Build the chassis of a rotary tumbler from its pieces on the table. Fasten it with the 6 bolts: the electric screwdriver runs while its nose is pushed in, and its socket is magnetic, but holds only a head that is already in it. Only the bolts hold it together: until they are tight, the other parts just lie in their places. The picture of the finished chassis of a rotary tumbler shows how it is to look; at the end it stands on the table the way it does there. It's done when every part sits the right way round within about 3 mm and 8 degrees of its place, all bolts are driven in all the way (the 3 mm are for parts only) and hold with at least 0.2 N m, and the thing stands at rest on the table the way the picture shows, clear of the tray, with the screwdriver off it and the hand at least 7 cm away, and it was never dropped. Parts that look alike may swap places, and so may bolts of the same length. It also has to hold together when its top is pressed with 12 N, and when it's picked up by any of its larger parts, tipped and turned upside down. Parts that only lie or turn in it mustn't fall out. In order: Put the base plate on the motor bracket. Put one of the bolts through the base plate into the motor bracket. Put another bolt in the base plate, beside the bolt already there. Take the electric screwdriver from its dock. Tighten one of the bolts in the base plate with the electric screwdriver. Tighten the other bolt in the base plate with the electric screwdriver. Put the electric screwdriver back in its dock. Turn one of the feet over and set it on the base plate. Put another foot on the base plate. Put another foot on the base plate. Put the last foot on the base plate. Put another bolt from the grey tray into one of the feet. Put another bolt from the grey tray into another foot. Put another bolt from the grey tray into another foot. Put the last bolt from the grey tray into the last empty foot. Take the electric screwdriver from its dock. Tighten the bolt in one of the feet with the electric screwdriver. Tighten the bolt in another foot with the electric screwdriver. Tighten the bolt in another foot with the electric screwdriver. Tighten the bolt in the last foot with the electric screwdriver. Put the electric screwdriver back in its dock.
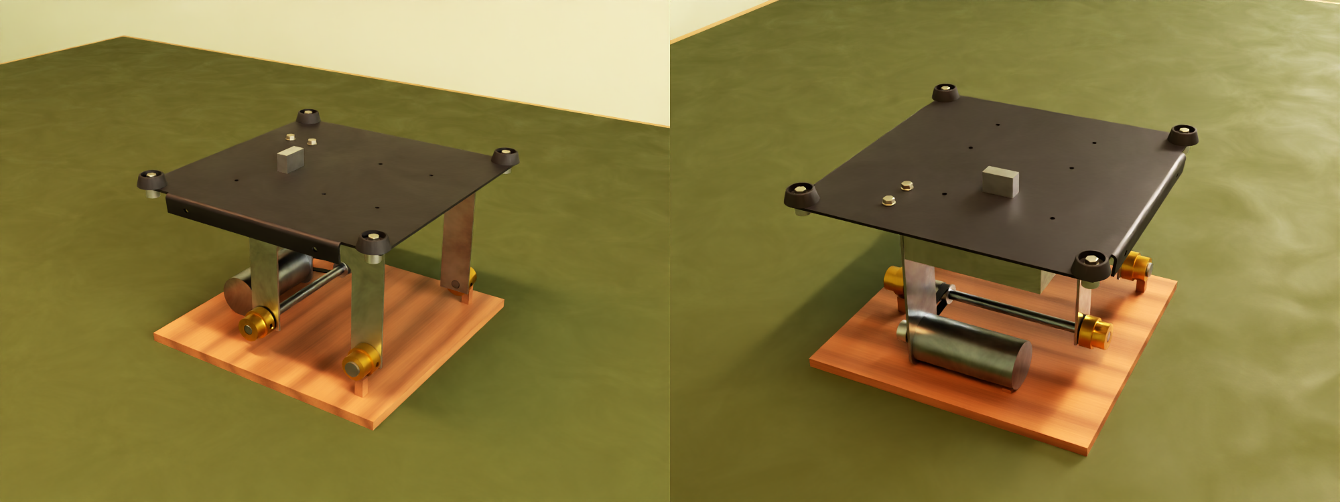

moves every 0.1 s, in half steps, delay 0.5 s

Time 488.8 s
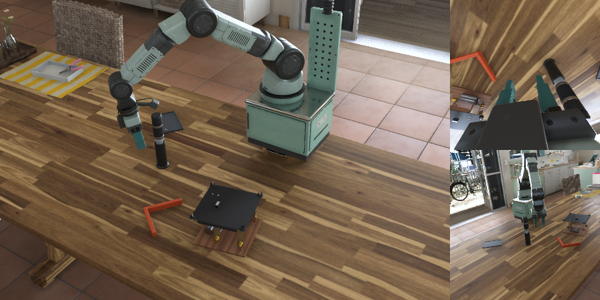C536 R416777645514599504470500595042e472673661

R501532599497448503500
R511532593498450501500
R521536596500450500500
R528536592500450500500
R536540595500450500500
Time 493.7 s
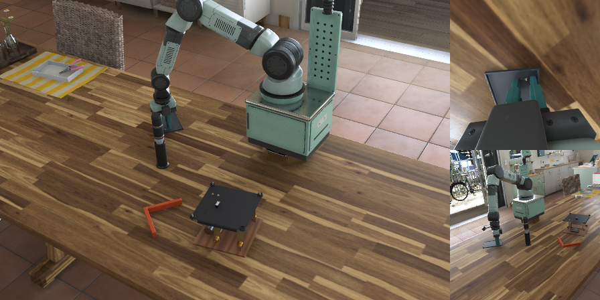C536 R426819730498600503409500458020e465688726

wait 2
R500500500500500500495
hold
R500500500500500500496
hold
R500500500500500500496
hold
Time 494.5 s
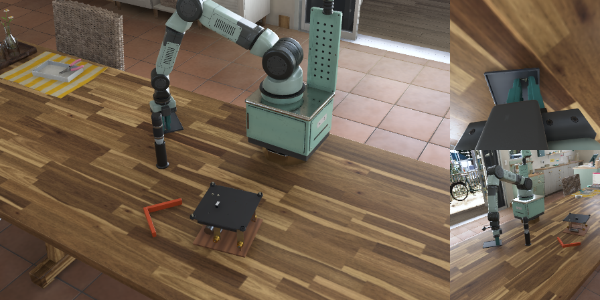C536 R426819730498600503409500458015e465688726

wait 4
R506498508
R512496516
R512498514
R508502509500500500515
R503502505500500500508
hold
hold
hold
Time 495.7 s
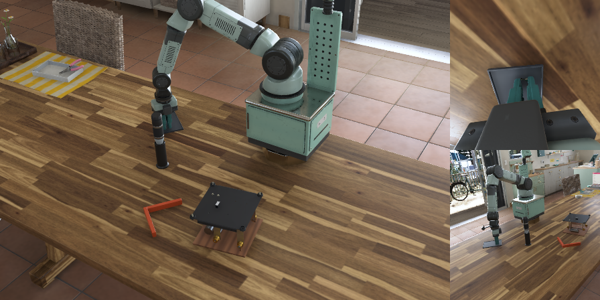C536 R428819732498600503409500458013e466688727

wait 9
R500490500500508500500
R500482500500518500500
R500482500500530500500
R498488499500540500505
R499494498500548500500
R498498499500552500500
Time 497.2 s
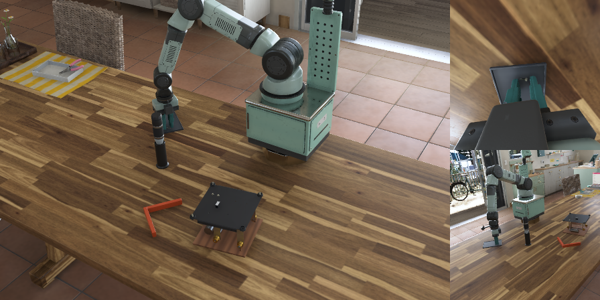C536 R428819733498600503409500458021e466688728

R498498499500554500500
R498498499500554500500
R499498498500556500500
R500500500500556500500
R500500500500554500500
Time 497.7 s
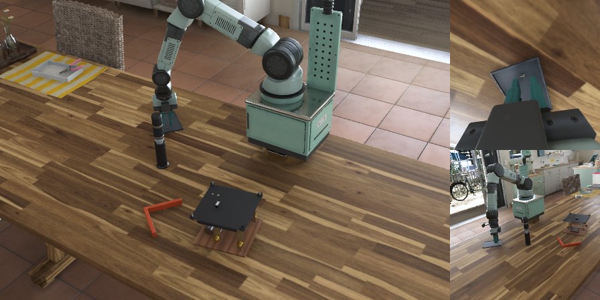C536 R428816733499600503401500487024e466685725

R500498500500554500500
R499498498500554500500
R498498499500554500504
R498500499501556498500
R499498498500556500500
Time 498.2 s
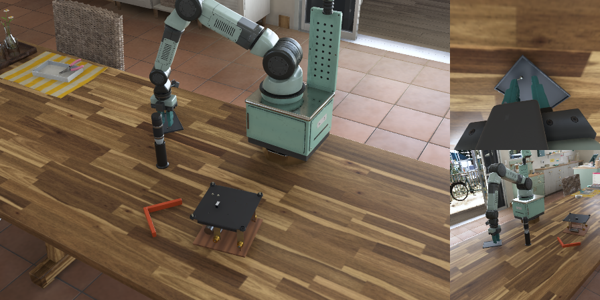C536 R428815733501600503408499538026e464685720

R501498498500554500500
R501498498500554500500
R499498498500556500500
R499498498500554500500
R500500500500554500500
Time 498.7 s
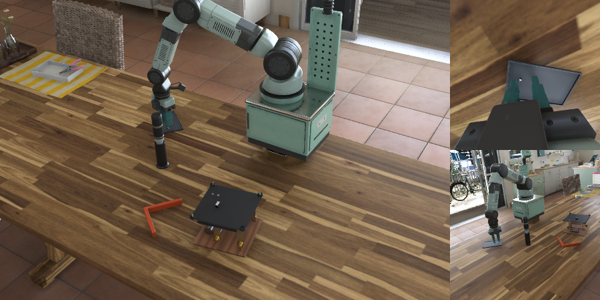C536 R428815733502600502439500579030e462685716

R501500498500556500500
R501500498500554500500
R500500500500554500505
R499498498500556500500
R498498499500554500503
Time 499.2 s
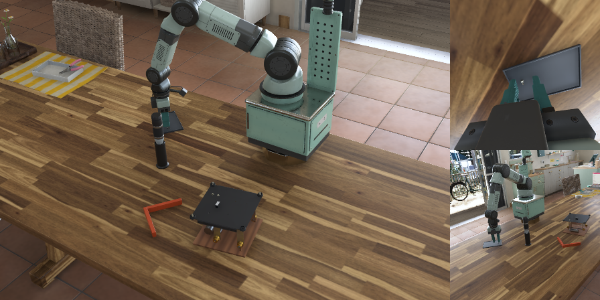C536 R427814732503600501487500599030e461685711

R498498499500552500500
R498500499500554500500
R498500499500554500500
R499498498500556500500
R500498500500554500500
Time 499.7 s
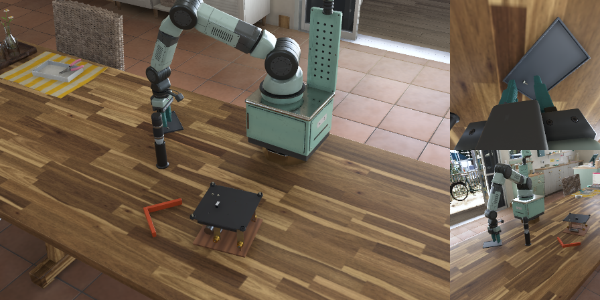C536 R427814732503600499539500592035e460686707

R501500498500554500505
R499500498500554500500
R499498498500556500503
R499498498500554500500
R500500500500554500500
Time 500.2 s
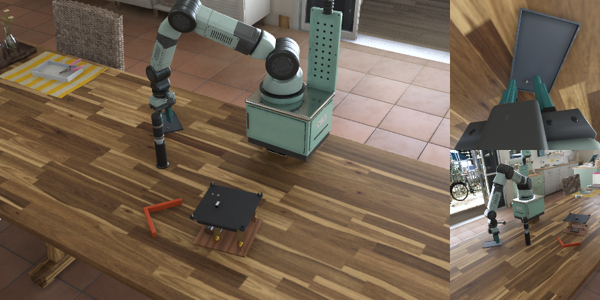C536 R427814731502600498579500562033e459687703

R500500500500554500500
R498498499500554500500
R499498498500554500500
R499498498500556500503
R499500498500554500500
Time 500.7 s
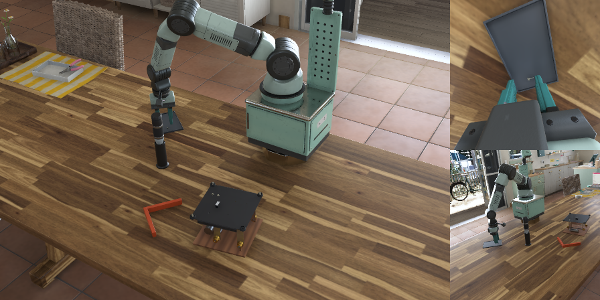C536 R427814731501600497599500514036e458688699

R499500498500554500504
R498498499500554500500
R500498500500554500500
R500498500502554501500
R498500499502554501500
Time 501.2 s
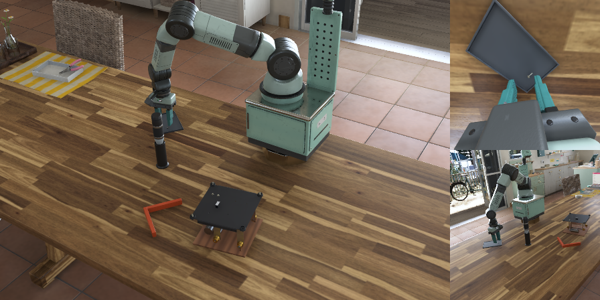C536 R427813730499600497593500463036e457689694

R498500499500550500505
R499498498500544500500
R499498498500536500497
R498500499500526500500
R499502502500520500500
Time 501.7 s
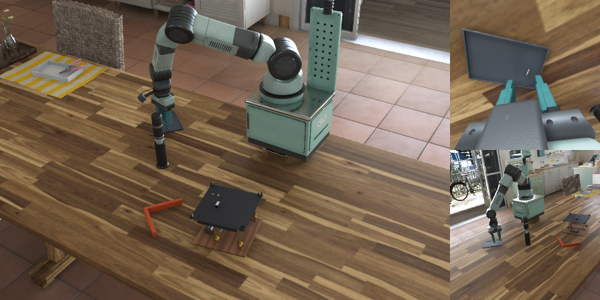C536 R426813730497600498562500422040e456690689

R500500500500514500500
hold
R500500500500502500500
hold
hold
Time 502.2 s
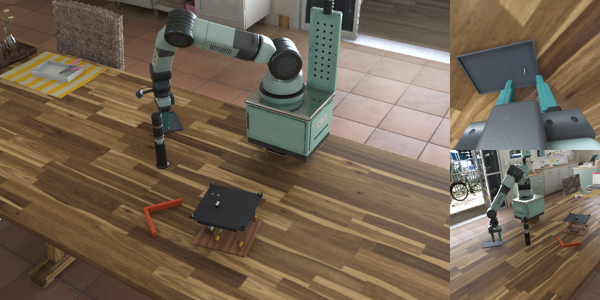C536 R426813730497600499529500404042e456692685

hold
hold
hold
hold
hold
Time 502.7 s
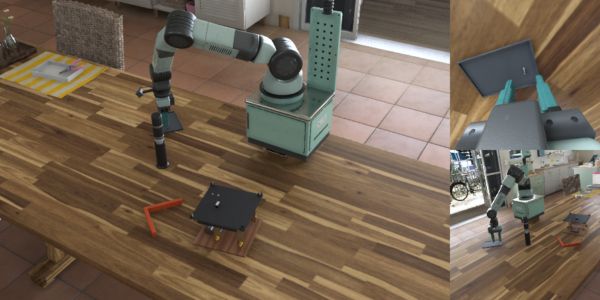C536 R426813730497600499522500402042e456693684

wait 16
R501504498500500500477
R501510498
R501514498
R499514498
R501514498
R500514500
R500512500
R500512500
R500510500
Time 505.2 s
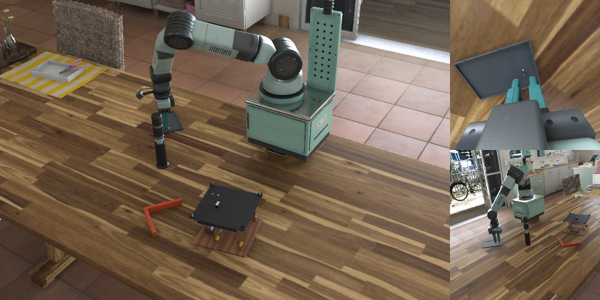C536 R426815729497600499522500402019e455694685

R500508500
R499506502
R499506502
hold
hold
